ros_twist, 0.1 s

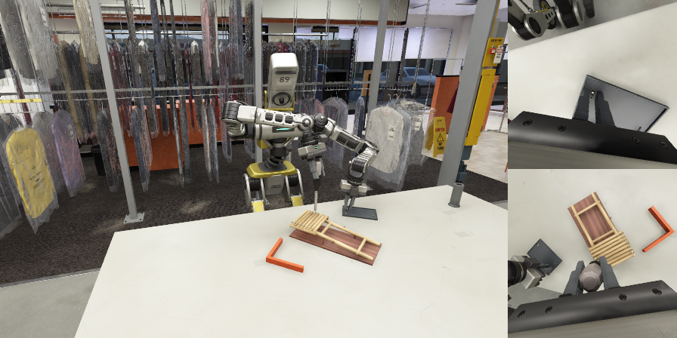R 494 15 233, 35 17 -92, 42 -91 0, 27. L 402 220 17, -5 -13 -99, 41 90 -14, 12. Base. Camera 1436 -471 630, -92 22 -34, 24 97 -2

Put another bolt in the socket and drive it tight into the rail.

right_twist: {linear: {x: 0.000, y: 0.000, z: 0.000}, angular: {x: 0.00, y: 0.00, z: 0.00}}
right_gripper: {position: 0.000}
left_twist: {linear: {x: 0.006, y: -0.001, z: -0.002}, angular: {x: 0.00, y: 0.00, z: 0.00}}
left_gripper: {position: 0.012}
cmd_vel: {linear: {x: 0.000, y: 0.000}, angular: {z: 0.00}}
